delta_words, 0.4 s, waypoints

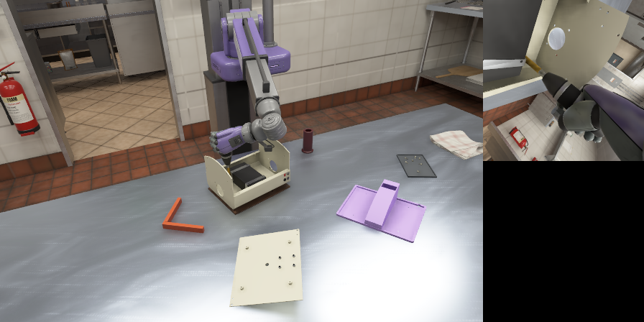R -130 543 994, -63 19 76, -71 27 -65, 0, tips 37 65 103, 19 31 75, 6 29 74, -8 26 68, -19 28 64. Base. Camera 711, -3 53 84, 100 6 0

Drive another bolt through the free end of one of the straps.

R down 3 away 2 tipaway 0t497510493i500499477m500500498r499503484l502501500 B500500500
